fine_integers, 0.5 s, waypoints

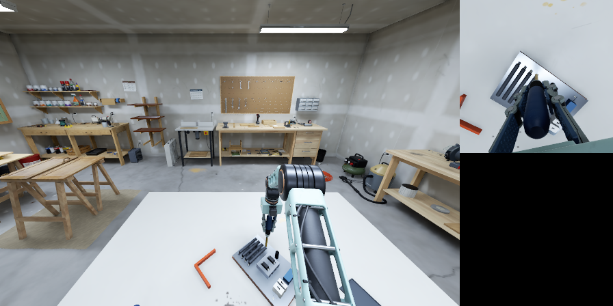R 628 -71 169, 0 0 -100, 0 -100 0, 29. Base. Camera 12 135 850, 93 0 -37, 0 -100 0
62761,-7130,16949,31387,21,8,2924,0,0,0

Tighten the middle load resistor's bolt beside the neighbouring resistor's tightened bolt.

64962,-6447,17078,31385,22,224,1521,-1,-5,0
